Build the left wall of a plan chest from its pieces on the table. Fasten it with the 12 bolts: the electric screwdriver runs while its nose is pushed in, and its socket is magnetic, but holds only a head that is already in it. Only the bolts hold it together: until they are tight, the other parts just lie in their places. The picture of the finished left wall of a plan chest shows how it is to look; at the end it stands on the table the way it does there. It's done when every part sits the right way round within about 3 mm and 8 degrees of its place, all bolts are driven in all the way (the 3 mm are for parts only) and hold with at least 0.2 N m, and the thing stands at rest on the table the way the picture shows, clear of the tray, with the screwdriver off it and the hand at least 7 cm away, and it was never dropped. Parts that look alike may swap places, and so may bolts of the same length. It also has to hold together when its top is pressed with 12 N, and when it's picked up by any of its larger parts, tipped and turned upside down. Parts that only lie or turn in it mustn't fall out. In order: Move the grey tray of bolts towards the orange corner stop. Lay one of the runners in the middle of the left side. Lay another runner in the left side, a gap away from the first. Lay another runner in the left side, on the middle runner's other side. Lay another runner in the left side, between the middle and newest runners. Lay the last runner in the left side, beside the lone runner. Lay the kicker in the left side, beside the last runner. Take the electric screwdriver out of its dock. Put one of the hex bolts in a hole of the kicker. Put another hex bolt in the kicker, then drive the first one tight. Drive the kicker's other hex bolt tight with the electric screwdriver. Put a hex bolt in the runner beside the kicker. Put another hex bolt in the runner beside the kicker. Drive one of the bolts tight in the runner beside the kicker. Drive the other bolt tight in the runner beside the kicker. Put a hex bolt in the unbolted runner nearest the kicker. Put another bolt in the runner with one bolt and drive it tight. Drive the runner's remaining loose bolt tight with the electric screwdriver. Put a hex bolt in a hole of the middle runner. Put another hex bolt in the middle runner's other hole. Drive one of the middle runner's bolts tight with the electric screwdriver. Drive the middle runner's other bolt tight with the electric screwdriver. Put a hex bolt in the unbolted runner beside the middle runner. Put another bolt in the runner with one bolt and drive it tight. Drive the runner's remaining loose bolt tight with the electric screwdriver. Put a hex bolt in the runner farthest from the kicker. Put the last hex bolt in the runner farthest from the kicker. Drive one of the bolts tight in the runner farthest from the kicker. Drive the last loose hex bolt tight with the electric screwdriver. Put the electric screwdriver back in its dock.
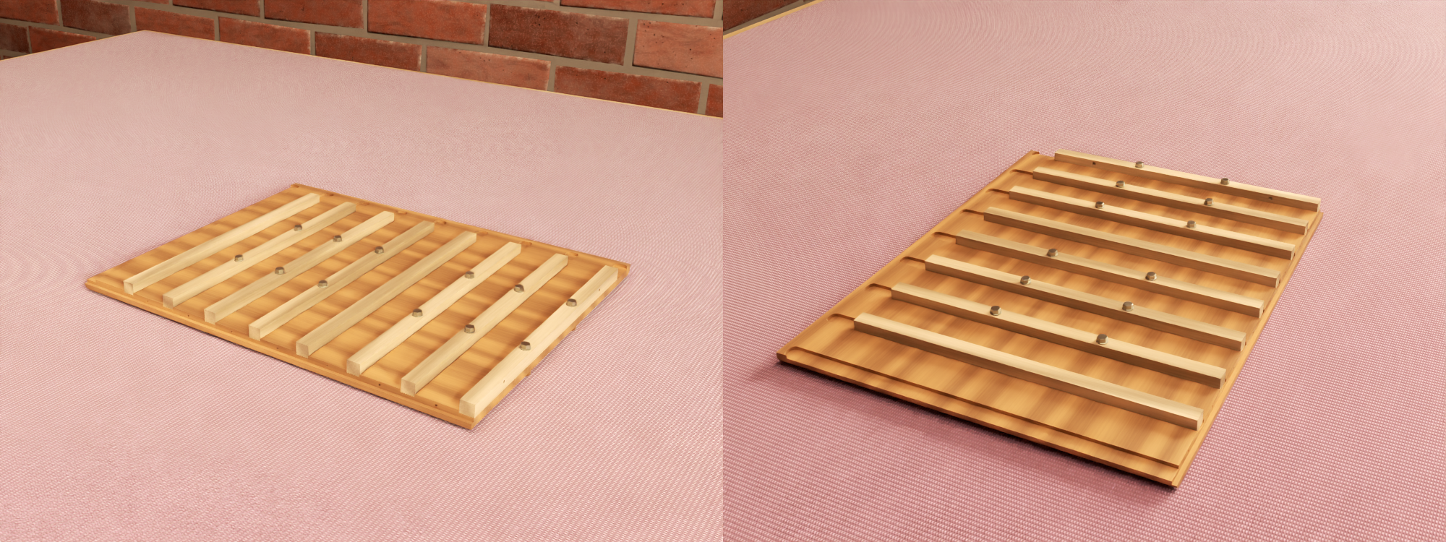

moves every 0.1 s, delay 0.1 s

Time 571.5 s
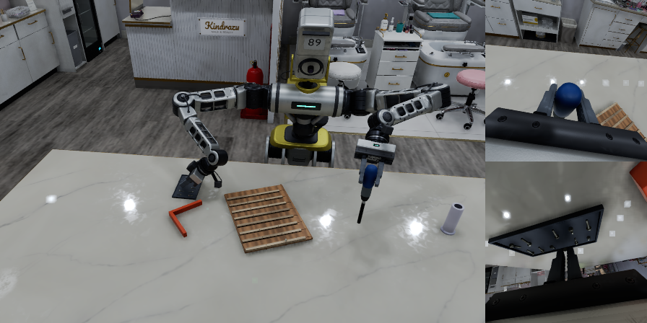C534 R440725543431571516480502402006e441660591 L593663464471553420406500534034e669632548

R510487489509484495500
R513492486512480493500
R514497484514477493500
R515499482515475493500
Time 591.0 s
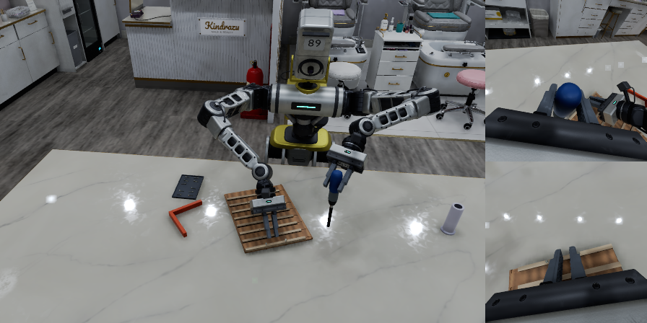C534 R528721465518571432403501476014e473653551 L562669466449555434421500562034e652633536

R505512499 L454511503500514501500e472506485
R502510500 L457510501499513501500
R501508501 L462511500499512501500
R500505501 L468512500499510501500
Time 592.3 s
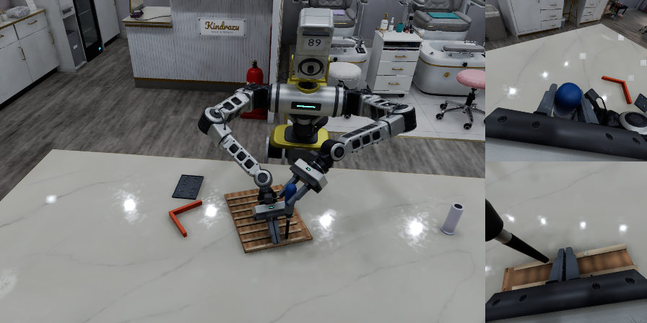C534 R530726465520568429404500473002e473658550 L533681467430553452444501583034e634642527

hold
hold
hold
hold
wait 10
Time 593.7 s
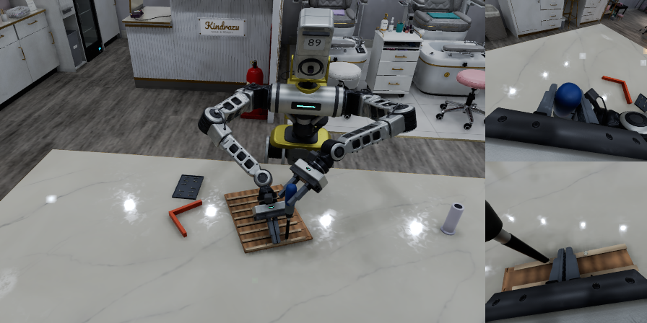C534 R530726465520568429404500473002e473658550 L533681466430553452444501583034e634642527

hold
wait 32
L500501499
L500503499
hold
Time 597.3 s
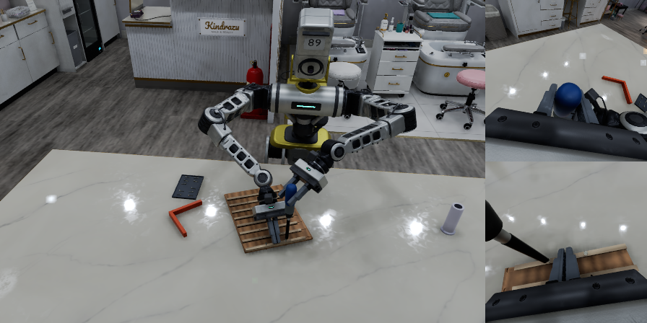C534 R530726465520568429404500473002e473658550 L533681466430553452444501583034e634643527

L500502500
L499501500
L499501499
L498501499
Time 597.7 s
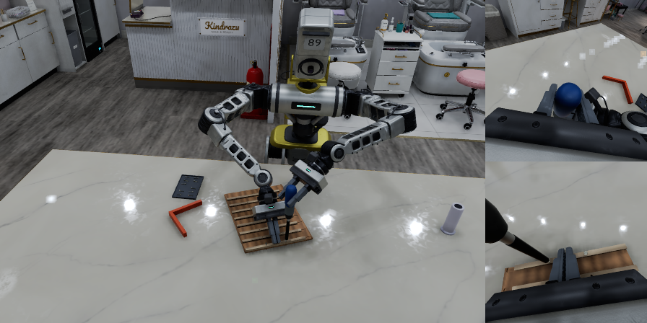C534 R530726465520568429404500473002e473658550 L533682466430553452444501583034e634643527

L498501499
hold
L499501499
L500500499
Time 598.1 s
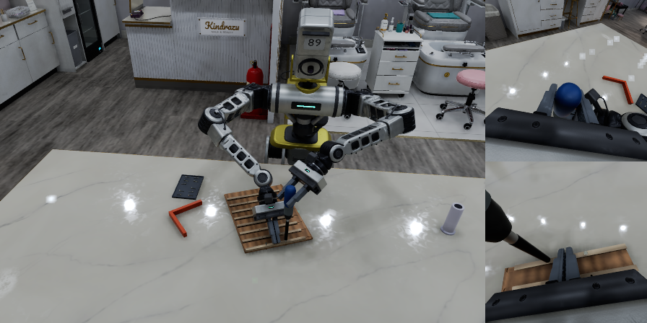C534 R530726465520568429404500473002e473658550 L532682466430553452444501583034e633643527

L501500499
L502500500
hold
L501500500
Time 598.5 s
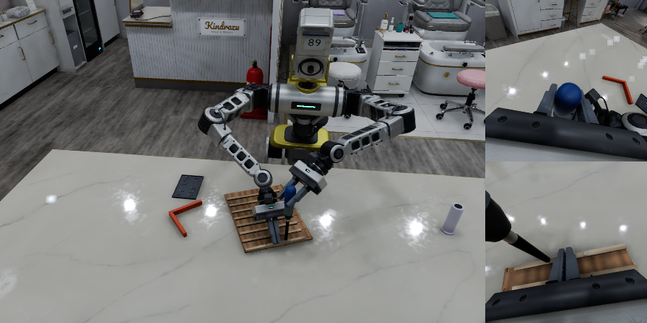C534 R530726465520568429404500473002e473658550 L533682466430553452444500583034e634643527

hold
hold
hold
hold
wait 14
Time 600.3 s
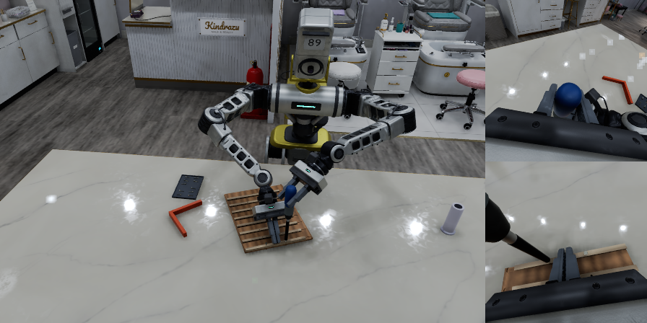C534 R530726465520568429404500473002e473658550 L533682466430553452444500583034e634643527

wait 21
L500501500
hold
L500502500
L499503500
R500505501 L499504499
L500505499
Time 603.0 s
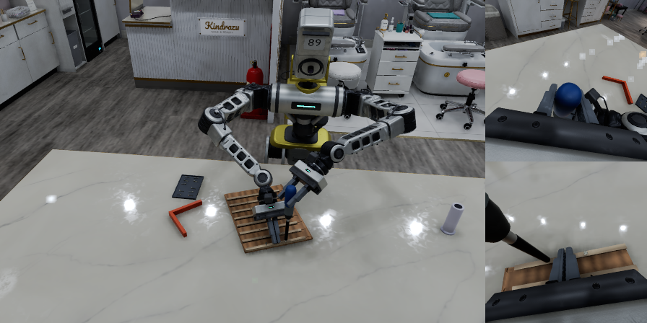C534 R530726465519568429404500473002e473658550 L533682466430553452444501583034e634643527

L500506499
L500507499
L500507499
hold
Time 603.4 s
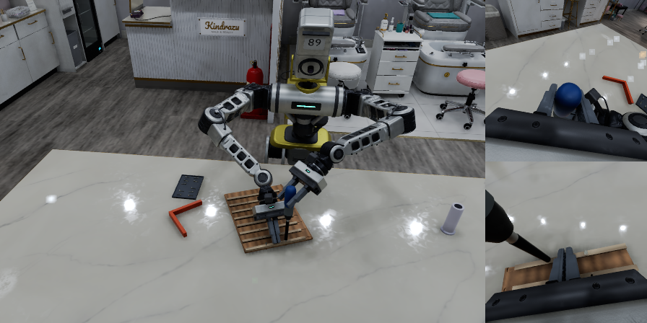C534 R530726465519568429404500473002e473658550 L533683466430553452444501583034e634644527

R499505501
L500505499
hold
hold
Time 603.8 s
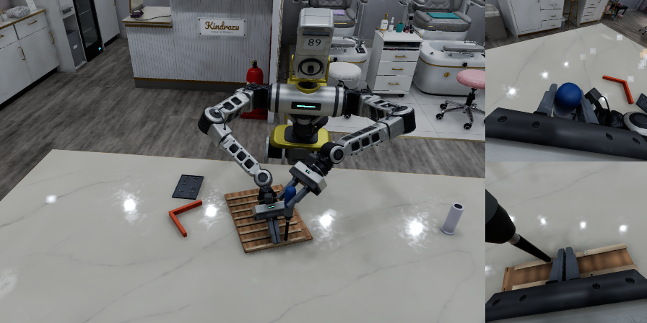C534 R530726466520568429404500473002e473658550 L533683466430553452443500583034e634644526

hold
hold
hold
hold
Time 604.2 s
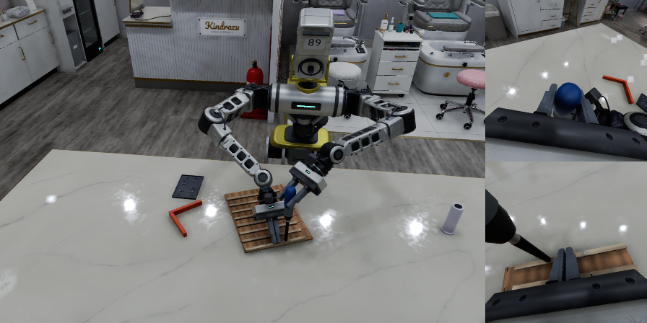C534 R530726466520568429404500473002e473658550 L533683466430553452444500583034e634644526

hold
hold
hold
hold
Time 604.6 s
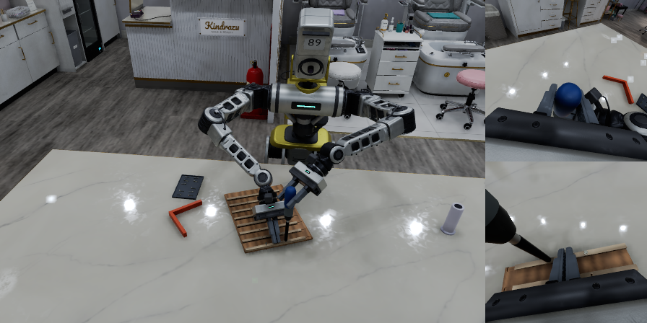C534 R530726466520568429404500473002e473658550 L533683466430553452444500583034e634644526

hold
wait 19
L500505499
L500506499
hold
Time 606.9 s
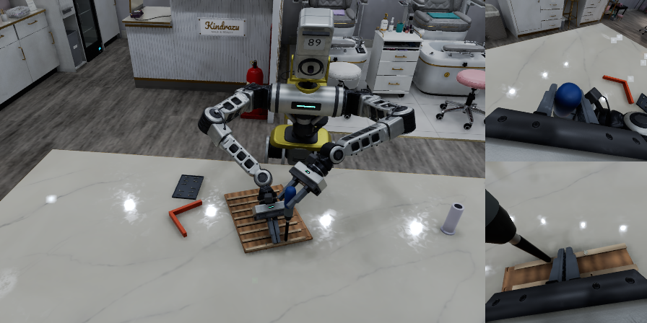C534 R530726466520568429404500473002e473658550 L533683466430553452444500583034e634644526

hold
hold
hold
hold
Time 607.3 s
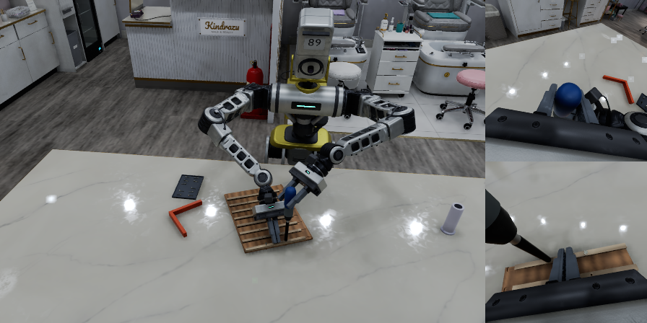C534 R530726466520568429404500473002e473658550 L533683466430553452444500583034e634644526

L500506499
hold
hold
hold
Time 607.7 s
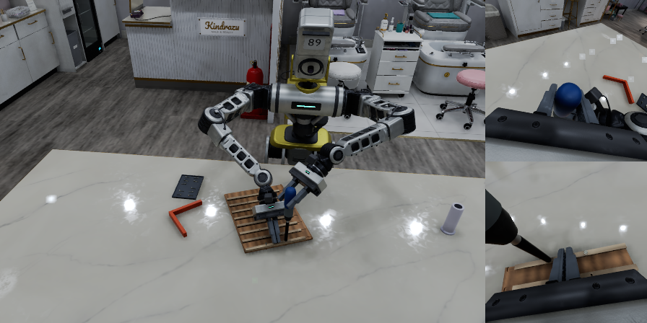C534 R530726466520568429404500473002e473658550 L533684466430553452444500583034e634644526

L500506499
hold
L501506499
hold
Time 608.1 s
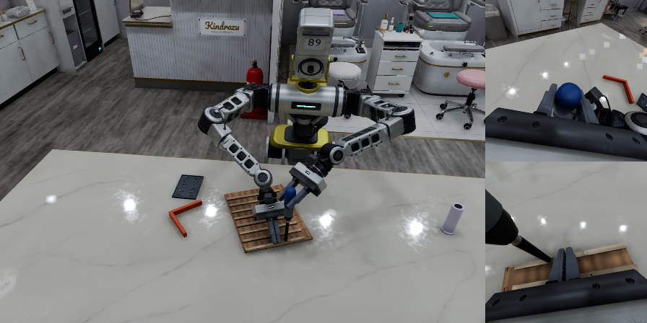C534 R530726466520568429404500473002e473658550 L533684466430553452444500583034e634644526

hold
L500505499
hold
hold
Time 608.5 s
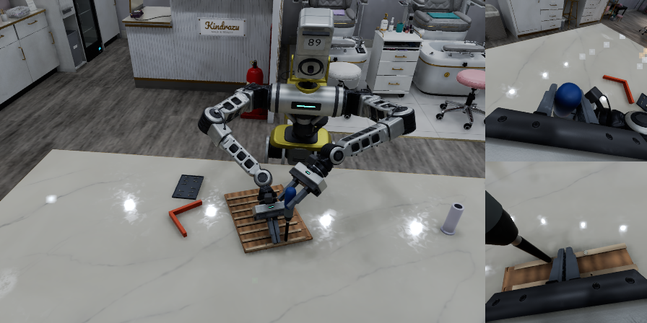C534 R530726466520568429404500473002e473658550 L533684466430552452444500583034e634644526

L500505498
hold
hold
L500506499
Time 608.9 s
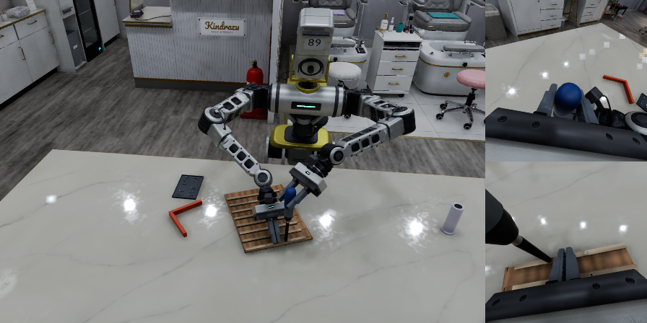C534 R530726466520568429404500473002e473658550 L533684466430553452444500583034e634644526

hold
hold
hold
hold
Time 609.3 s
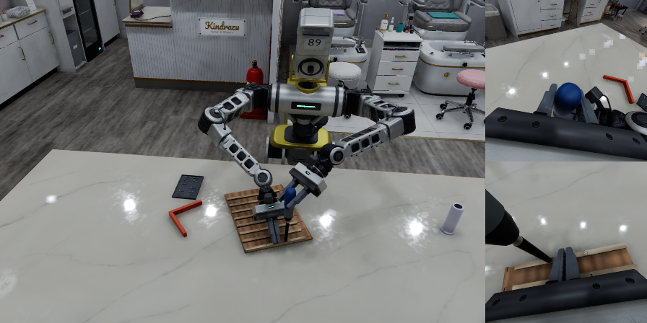C534 R530726466520568429404500473002e473658550 L533684466430553452444500583034e634644526

hold
hold
L500505498
hold
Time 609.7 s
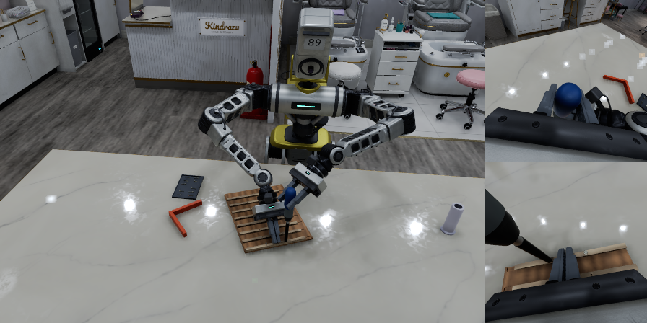C534 R530726466520568429404500473002e473658550 L533684466430553452444500583034e634644526

hold
L500505499
hold
hold
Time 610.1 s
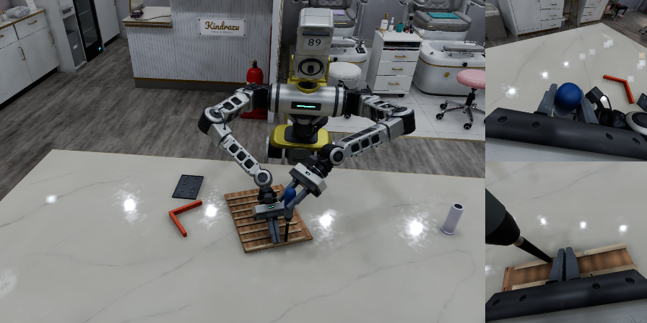C534 R530726466520568429404500473002e473658550 L533684466430553452443500582034e634644526

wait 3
L500506499
hold
hold
L500505499
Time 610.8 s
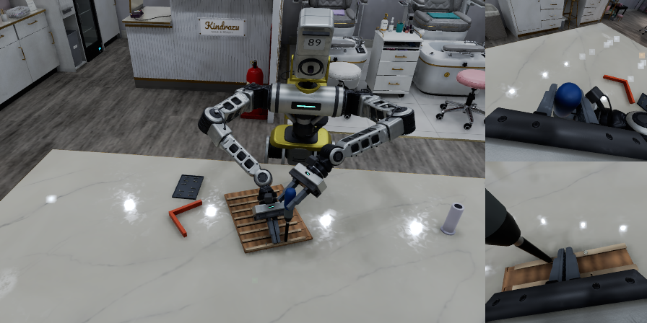C534 R530726466519568429404500473002e473658550 L533684466430553452444500583034e634644526

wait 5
L500504499
L500503499
L500500499
L501494498
L500489495
L496482490500500500500
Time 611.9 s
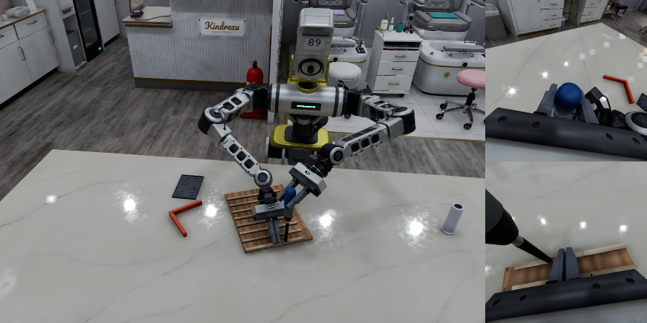C534 R530726465520568429404500473002e473658550 L533684466430553452444500583034e634644526

L490481486
L482490485
L477495487
L473499493
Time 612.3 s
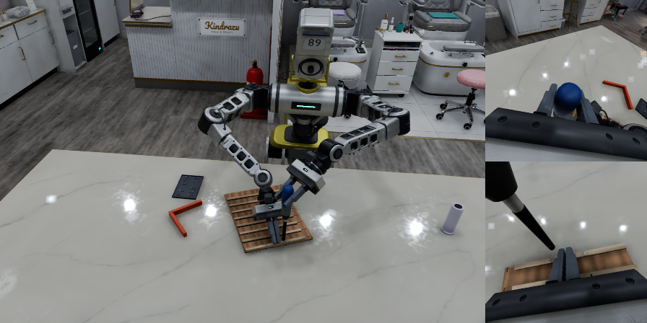C534 R530726465519568429404500473002e473658550 L527677460430553452444500583034e625646525

L474501499
L479504505
L485506508
L491505506
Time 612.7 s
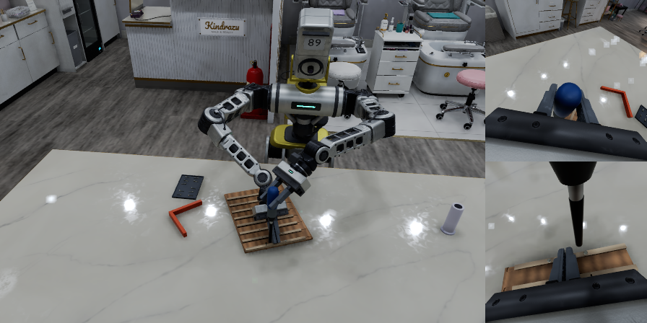C534 R530726465520568429404500473002e473658550 L518678460430553452444500583034e617647525

L496505503
hold
L500502500
hold
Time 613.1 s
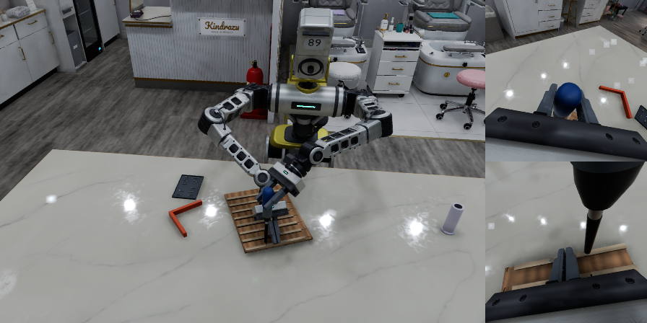C534 R530726465519568429404500473002e473658550 L515680461430553452444500583034e615647525

hold
hold
hold
hold
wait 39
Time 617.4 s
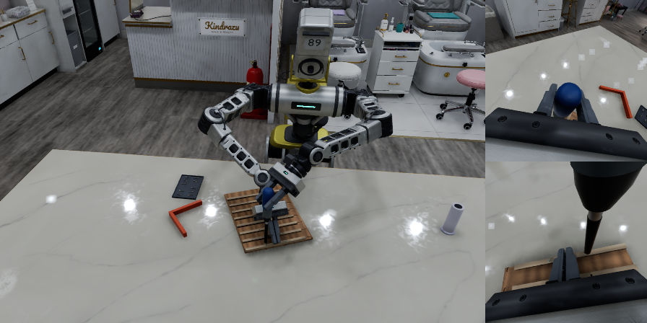C534 R530726465520568429404500473002e473658550 L515681461430553452444500583034e615647525

hold
hold
hold
hold
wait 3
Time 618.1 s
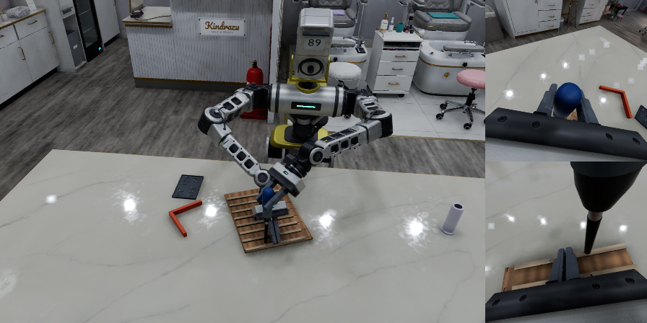C534 R530726465520568429404500473002e473658550 L515681461430553452444500583034e615647525

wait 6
L501501499
L501502499
L501502499
L501502500e500498501
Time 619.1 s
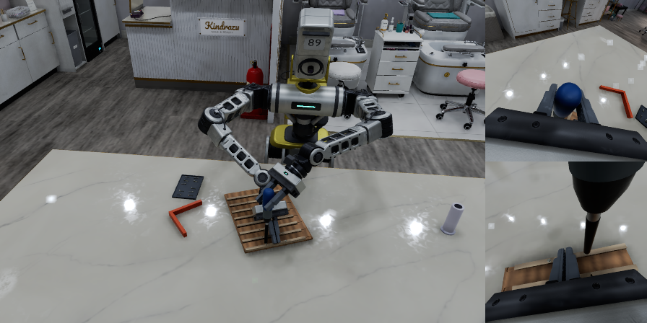C534 R530726465520568429404500473002e473658550 L516681461430553452444500583034e616647525

L501502500
hold
L501501500
L502500500
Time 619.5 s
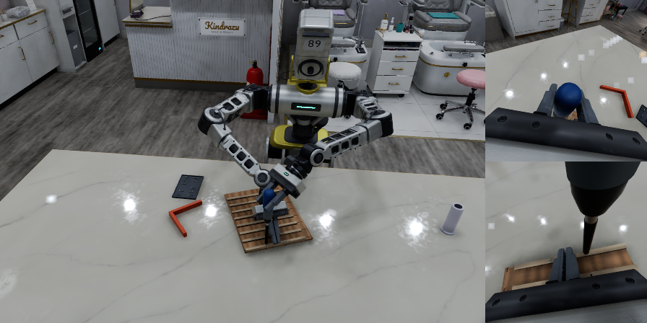C534 R530726465520568429404500473002e472659550 L516682461430553452444500583034e616647525

hold
L502501499
hold
L501500499
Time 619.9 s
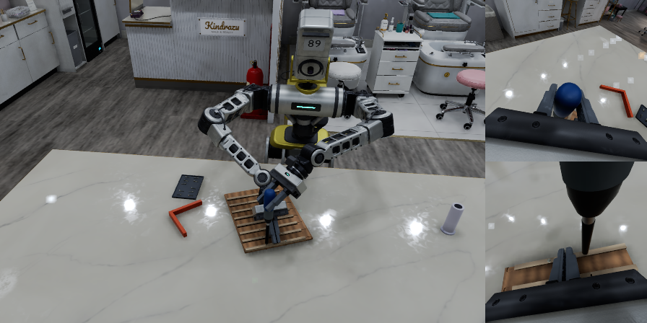C534 R530726465519568429404500473002e472659550 L517682461430552452444499583034e617647525

L500500499
L499500499
hold
hold
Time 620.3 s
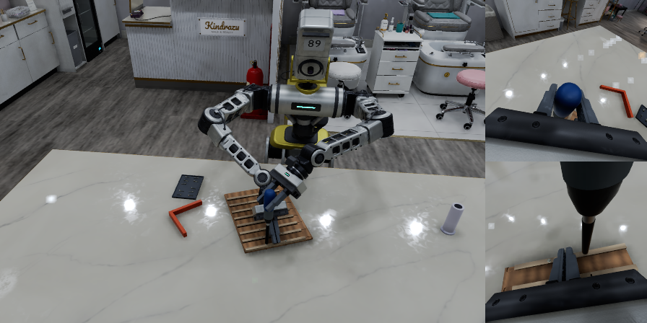C534 R530726465519568429404500473002e472659550 L516682461430553452444500583034e616647525

hold
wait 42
L499500500
hold
L499500500
